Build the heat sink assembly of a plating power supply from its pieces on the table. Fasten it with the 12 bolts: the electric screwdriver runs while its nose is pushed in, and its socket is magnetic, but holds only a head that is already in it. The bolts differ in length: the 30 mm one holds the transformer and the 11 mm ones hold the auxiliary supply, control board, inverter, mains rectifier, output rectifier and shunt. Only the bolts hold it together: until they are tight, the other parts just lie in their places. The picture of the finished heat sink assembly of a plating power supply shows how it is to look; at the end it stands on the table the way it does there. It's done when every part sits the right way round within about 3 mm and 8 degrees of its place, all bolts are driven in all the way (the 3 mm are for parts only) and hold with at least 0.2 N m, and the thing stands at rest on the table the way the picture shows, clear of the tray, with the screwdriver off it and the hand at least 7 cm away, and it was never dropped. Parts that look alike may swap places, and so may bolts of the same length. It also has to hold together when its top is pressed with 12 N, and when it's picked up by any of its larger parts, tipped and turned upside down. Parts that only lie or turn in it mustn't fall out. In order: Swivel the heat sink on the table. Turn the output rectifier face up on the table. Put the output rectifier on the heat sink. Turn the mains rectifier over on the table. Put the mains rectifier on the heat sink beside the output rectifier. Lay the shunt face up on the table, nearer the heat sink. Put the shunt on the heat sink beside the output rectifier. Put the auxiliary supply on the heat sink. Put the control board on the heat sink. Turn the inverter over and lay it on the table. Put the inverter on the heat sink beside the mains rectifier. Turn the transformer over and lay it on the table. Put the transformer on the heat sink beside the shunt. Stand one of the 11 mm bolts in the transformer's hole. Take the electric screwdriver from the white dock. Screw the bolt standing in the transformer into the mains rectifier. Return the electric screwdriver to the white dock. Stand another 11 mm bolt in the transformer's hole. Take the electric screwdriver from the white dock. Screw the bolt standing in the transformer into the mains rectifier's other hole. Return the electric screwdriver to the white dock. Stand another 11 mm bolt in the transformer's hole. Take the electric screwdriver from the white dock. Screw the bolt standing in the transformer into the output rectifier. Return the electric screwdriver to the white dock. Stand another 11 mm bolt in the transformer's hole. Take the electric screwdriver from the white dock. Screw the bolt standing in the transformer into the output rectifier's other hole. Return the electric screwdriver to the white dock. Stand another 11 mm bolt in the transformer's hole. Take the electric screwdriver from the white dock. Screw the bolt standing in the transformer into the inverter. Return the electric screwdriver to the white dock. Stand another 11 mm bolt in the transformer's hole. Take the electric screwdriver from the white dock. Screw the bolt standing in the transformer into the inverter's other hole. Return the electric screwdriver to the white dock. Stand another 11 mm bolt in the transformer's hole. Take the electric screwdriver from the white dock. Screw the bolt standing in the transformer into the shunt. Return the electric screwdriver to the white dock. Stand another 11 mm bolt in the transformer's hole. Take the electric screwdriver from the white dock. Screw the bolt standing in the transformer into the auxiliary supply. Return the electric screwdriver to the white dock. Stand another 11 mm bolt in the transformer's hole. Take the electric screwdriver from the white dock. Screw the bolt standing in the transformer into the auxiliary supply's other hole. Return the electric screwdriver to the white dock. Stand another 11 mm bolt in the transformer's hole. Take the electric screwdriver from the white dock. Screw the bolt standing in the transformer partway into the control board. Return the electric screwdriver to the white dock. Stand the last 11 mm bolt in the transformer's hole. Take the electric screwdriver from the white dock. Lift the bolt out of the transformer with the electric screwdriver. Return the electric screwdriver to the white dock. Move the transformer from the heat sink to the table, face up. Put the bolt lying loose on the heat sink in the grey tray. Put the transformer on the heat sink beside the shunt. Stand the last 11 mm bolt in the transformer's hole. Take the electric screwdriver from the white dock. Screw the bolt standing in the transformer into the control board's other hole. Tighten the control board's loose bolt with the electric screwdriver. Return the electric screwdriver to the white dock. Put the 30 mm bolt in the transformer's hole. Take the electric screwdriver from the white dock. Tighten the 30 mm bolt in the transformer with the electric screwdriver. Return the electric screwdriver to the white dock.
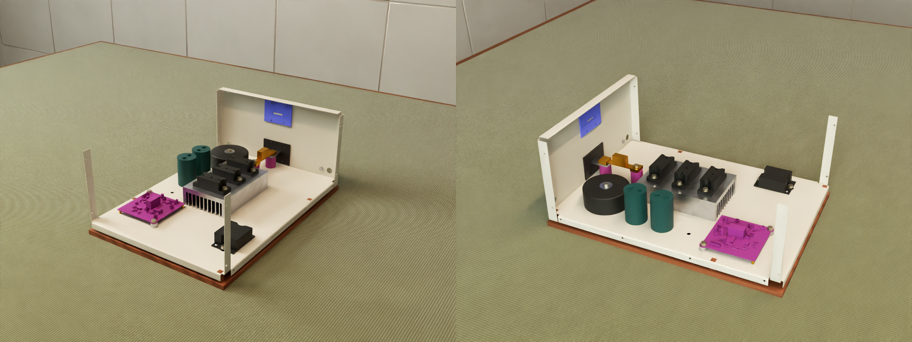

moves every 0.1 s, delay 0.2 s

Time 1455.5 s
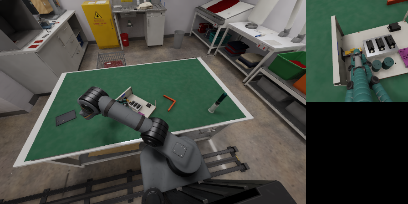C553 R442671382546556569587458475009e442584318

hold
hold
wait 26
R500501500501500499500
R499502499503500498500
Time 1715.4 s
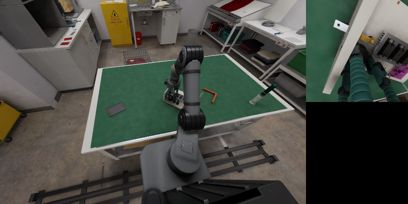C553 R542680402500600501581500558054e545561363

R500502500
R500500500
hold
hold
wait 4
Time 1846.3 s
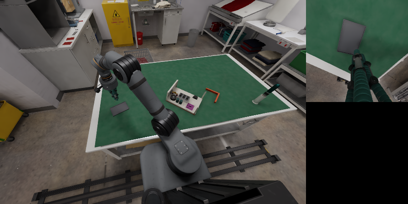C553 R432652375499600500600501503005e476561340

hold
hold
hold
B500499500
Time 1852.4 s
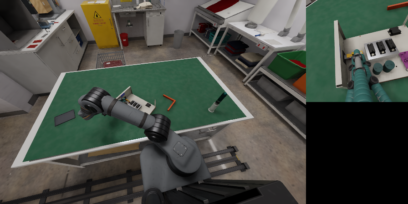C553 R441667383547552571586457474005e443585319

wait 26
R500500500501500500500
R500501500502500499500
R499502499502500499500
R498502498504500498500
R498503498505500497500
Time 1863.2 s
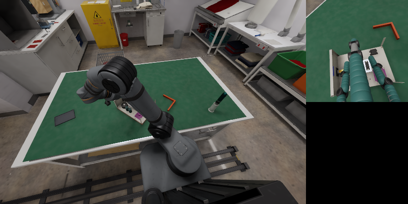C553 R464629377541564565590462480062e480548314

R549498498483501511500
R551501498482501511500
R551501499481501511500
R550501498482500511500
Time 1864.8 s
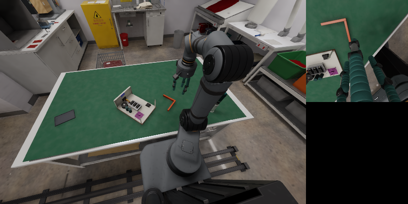C553 R550625374501600502600500495062e551539315

R553501500
R552501500
R552500499
R552500499
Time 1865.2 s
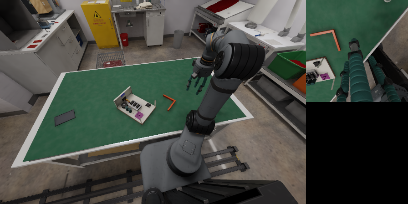C553 R571625374499600500600501495062e561540318

R551500500
R551501500
R552501499
R552501499
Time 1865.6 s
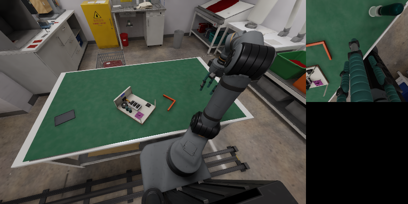C553 R594625374499600500600501495062e572542322

R551501500
R545504501
R537508500
R524511500
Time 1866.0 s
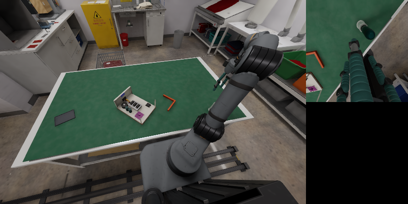C553 R619625374499600500600501495062e585547327

R512510500
R504507500
hold
hold
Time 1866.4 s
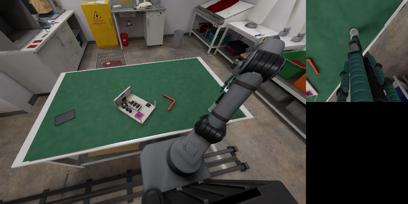C553 R630629374499600500600501495062e593551329

hold
hold
hold
hold
R500502501500500500494
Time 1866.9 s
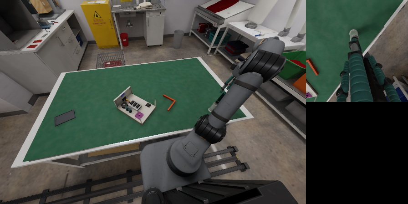C553 R631630374500600500600500495062e593551329

R500505500
R500512500
R499520500
R500528500
R500534500
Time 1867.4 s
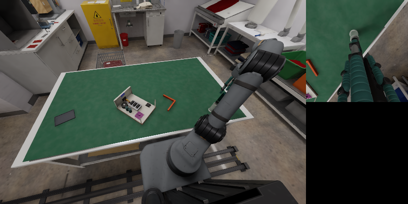C553 R631633374500600500600500495056e593551329

R500536500
R500534500
R499528500
R499521500
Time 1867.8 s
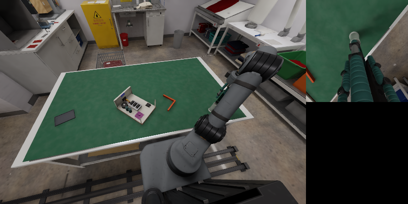C553 R631647374500600500600500495056e595553332

R500514500
R501508500
R501504500501500500460
R500502500500501500460
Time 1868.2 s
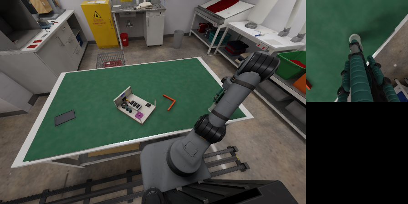C553 R630657374500600500600500495056e596556334

R500501500500500500460
R500500500500500500460
R500500499500500500463
hold
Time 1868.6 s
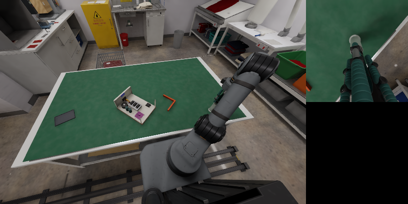C553 R631658374500600500600500494037e597556334

hold
hold
hold
hold
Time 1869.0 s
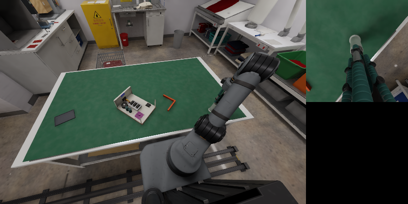C553 R630658374500600500600500494030e597556334

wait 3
R500499500
R500497500
R500492500
R500486500
R500479500
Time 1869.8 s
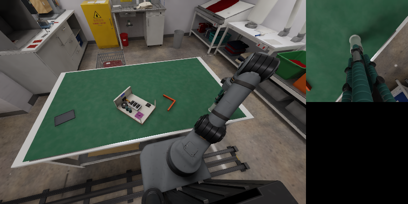C553 R630658374500600500600500494030e597556334

R500472500
R499468500
R499465500
R499467500
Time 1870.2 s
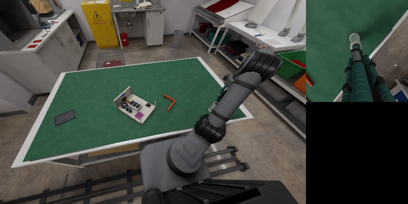C553 R630649374500600500600500494030e595554332

R500470500
R500477500
R500485501
R500492501
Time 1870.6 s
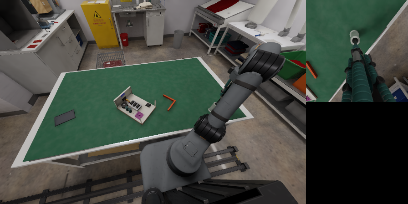C553 R630635374500600500600500495030e592551329

hold
hold
hold
hold
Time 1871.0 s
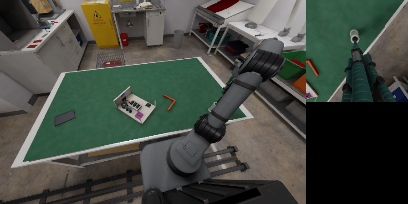C553 R630631374500600500600500495030e592551329

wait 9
R498498500
R492498500
R484497501e493495495
R472495501
R462493500
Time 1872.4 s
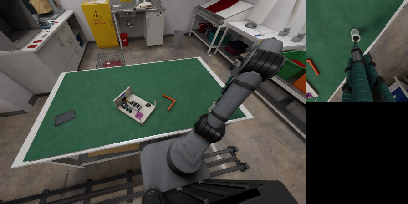C553 R628631374500600500600500495030e591550329

R454492501
R450491502
R450491501
R450492501
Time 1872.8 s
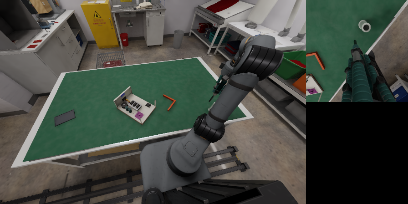C553 R611628375500600501600500494030e582545325

R450492501
R450492502
R450492502
R451493502
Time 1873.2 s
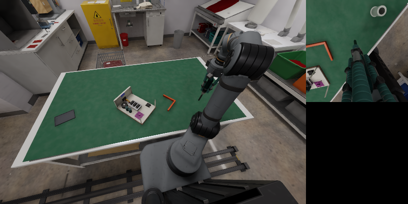C553 R589625375500600500600500494030e569541321

R451493502
R450494502
R450496502
R450497502
